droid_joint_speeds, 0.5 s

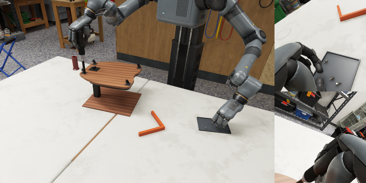R joints 49 29 -34 89 19 -87 55, 706 -142 1094, 7 0 -100, 97 -23 7, 17, tips 8 28 122, 25 63 124, 6 61 124, -14 43 56. L joints -23 48 5 98 71 -45 -16, 405 472 794, -5 -22 -97, -100 9 3, 0, tips 17 -35 107, 25 -58 108, 6 -44 75, -13 -40 66. Torso joints 740. Base. Camera 1197 638 1406, -64 -55 -54, -66 75 2

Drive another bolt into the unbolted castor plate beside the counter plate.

[-0.03, -0.01, -0.02, -0.04, -0.02, 0.06, 0.01, 0.98, 0.000, 0.000, 0.000, 0.000, 0.000, 0.000, 0.000, 0.000, 0.000, 0.000, 0.000, 0.000, 0.01, 0.00, -0.01, -0.01, 0.00, 0.00, 0.01, 1.00, 0.000, 0.000, 0.000, 0.000, 0.000, 0.000, 0.000, 0.000, 0.000, 0.000, 0.000, 0.000, 0.000, 0.000, 0.000, 0.000]
